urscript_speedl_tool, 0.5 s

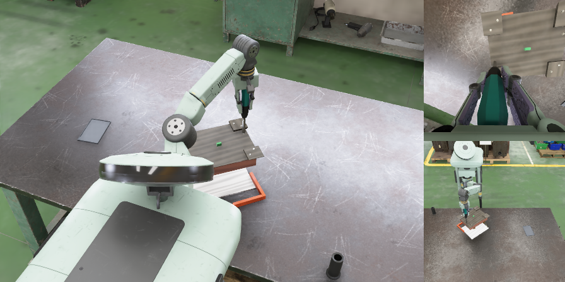R 106 1125 1373, 2 100 -1, -98 2 -19, 27. Base. Camera 1448, -1 69 73, 100 1 0

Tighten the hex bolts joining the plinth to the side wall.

speedl(in_tool([0.000, 0.001, 0.004, -0.01, 0.00, 0.00]), a=5)
rq_move(255)
set_base([0.000, 0.000, 0.000])
